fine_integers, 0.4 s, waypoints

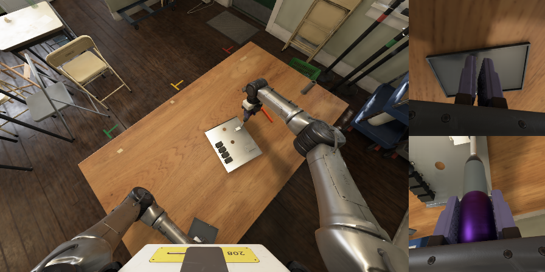R 615 -257 208, -20 -10 -97, 47 -88 -1, 36. L -42 23 51, -3 3 -100, 67 74 0, 7. Base. Head 0 69. Camera 216 0 883, 36 0 -93, 0 -100 0
61538,-25742,20766,29869,7489,-3408,3604,-4214,2311,5053,-11190,-28878,-294,733,0,0,0,19,12000

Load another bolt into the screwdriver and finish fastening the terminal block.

61624,-25717,20872,29902,7295,-3353,10,-4205,2280,4985,-11145,-28917,-265,867,45,-38,-3,27,12000
